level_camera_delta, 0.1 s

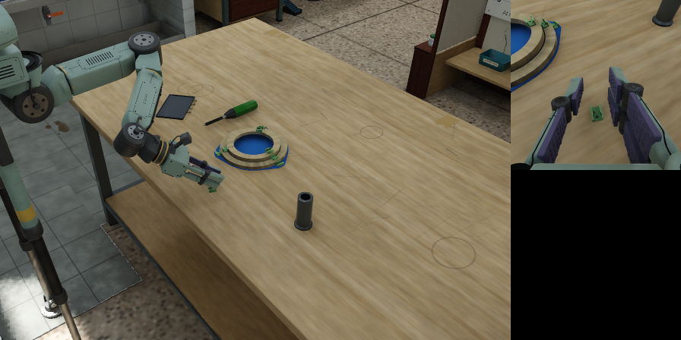R -112 874 1075, 83 55 9, 10 0 -99, 30. Base. Camera 927, 0 62 78, 100 0 0

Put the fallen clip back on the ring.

R499503498500521515500
